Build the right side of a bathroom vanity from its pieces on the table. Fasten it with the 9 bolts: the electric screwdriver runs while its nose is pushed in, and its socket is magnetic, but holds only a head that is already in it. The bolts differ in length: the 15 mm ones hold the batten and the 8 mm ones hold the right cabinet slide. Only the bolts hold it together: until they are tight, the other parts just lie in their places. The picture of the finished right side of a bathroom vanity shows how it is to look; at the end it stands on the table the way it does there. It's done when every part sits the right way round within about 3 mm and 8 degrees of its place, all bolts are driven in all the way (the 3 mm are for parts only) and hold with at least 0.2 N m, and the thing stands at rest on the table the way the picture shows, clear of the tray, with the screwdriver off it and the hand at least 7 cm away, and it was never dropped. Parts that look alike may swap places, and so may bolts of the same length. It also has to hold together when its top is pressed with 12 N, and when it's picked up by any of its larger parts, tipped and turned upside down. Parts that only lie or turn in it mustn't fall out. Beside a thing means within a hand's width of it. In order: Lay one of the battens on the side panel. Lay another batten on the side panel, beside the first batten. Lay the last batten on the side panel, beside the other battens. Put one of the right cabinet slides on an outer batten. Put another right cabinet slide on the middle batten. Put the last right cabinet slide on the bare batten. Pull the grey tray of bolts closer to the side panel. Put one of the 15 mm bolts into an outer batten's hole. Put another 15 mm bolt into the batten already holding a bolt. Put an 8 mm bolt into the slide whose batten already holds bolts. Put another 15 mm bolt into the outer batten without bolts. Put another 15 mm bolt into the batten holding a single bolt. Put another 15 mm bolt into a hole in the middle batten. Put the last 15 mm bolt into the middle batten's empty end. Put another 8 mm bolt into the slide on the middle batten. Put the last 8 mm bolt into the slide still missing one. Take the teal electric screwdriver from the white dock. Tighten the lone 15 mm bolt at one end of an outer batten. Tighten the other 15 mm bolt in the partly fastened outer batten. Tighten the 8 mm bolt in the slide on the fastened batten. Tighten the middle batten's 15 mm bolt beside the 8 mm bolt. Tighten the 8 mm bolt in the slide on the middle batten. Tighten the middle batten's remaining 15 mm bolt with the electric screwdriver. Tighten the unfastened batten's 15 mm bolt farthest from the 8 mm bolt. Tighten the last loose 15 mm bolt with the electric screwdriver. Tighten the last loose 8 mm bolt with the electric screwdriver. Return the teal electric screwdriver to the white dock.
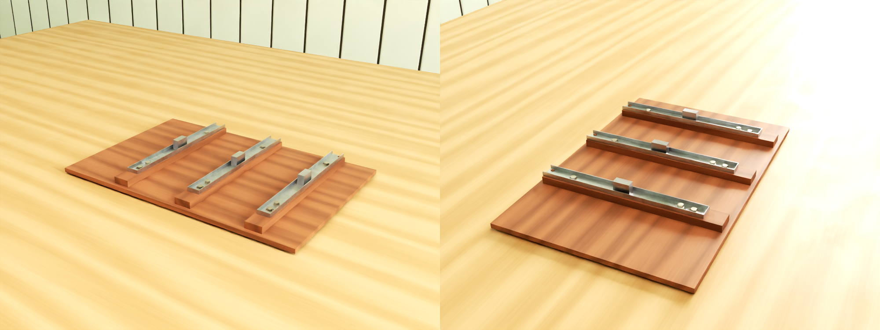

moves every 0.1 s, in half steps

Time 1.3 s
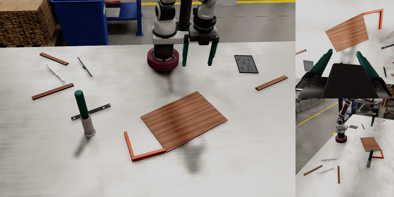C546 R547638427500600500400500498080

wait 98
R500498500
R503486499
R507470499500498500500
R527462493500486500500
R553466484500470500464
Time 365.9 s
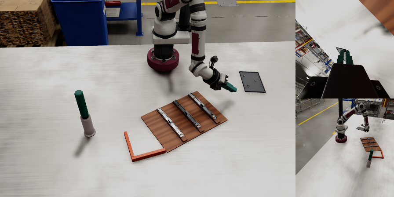C546 R600694451575564514440558554006

R460502456450458504500
R459502453450458504500
R458500451450458504500
R459498453451458507500
R458498453450456508500
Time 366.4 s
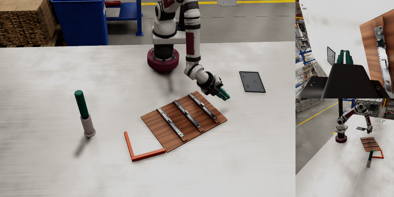C546 R589694439568573511428568492006

R454498451450456508500
R448498449452456509500
R443496446453456512500
R439496445454454515500
R439496446454454515500
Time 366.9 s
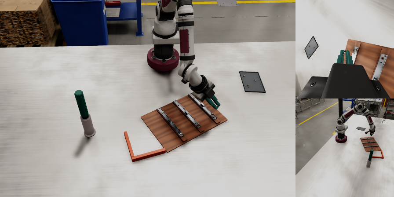C546 R575693425558581504437547438006

R436494447455454517500
R430490445457454518500
R429494444458454521500
R432506450462456520500
R450520465470468517500
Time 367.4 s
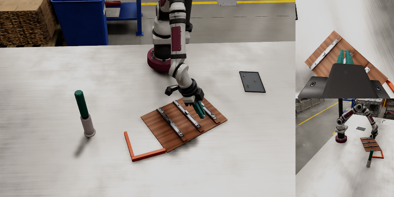C546 R557692412545589493467510406006

R473530481484482511500
R490528493494494504500
R496514498
hold
hold
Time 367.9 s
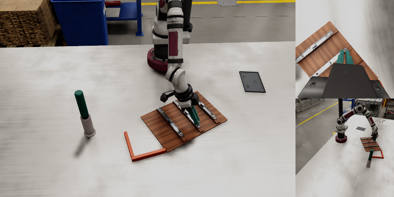C546 R553697409542590490475501403006

hold
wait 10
R500504500
R502514501
R502518501
R500512500
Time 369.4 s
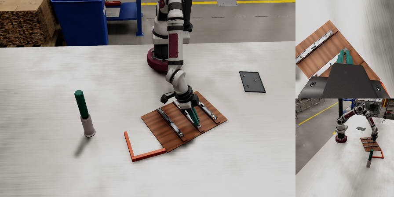C546 R554699410542590490475502403006

R500506500
R500506500
hold
hold
hold
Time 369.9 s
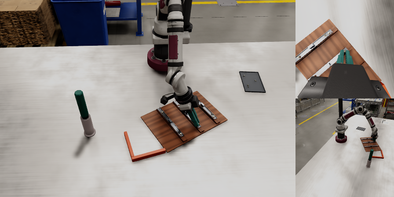C546 R554700410542590490475501403006

hold
hold
hold
hold
hold
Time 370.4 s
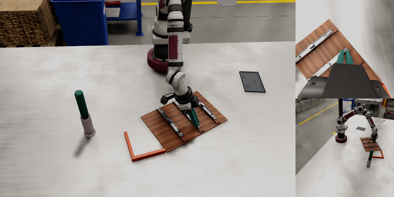C546 R554700410542590490475501403006

hold
R500502500
R500504500
R500504500499500502514
R500502500499500502504
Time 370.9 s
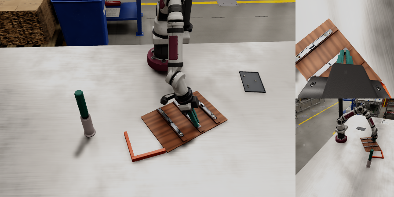C546 R554701410542590490475501403006

hold
hold
hold
hold
hold
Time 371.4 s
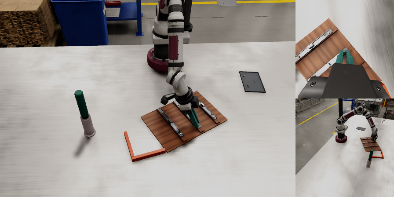C546 R554701410541590490475501403010

hold
hold
hold
hold
hold
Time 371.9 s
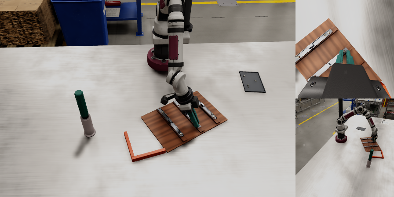C546 R554701410541590490475501403010

hold
hold
hold
hold
hold
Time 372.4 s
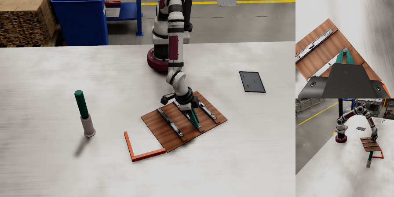C546 R554701410541590490475501403010

hold
hold
hold
hold
hold
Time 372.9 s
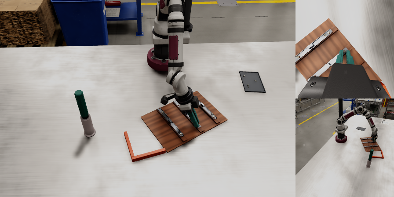C546 R554701410541590490475501403010

hold
hold
hold
hold
hold
